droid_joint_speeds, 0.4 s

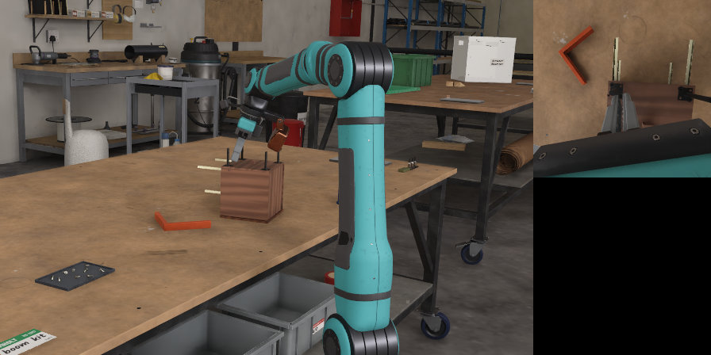R joints 36 3 100 18 70 110, 625 -327 180, 28 15 -95, 48 -88 1, 5. Base. Camera -501 1337 555, 51 -83 -21, -85 -53 3

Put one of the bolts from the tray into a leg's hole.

[0.00, 0.00, 0.02, 0.00, -0.02, 0.00, 1.00, 0.000, 0.000, 0.000]
